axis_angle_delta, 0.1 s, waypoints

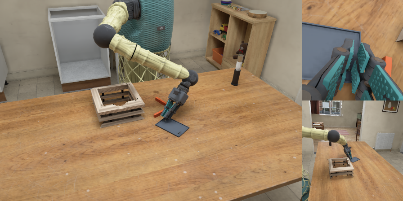R 789 -286 36, 18 -68 -71, -97 -25 0, 10. Base. Camera 1705 -862 816, -74 39 -54, 46 89 1

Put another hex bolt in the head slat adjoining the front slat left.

position: 0.1 -0.1 0.1; rotation: 0.09 0.00 -1.00 0.9; gripper: 1.0
base: 0.0 0.0 -0.1
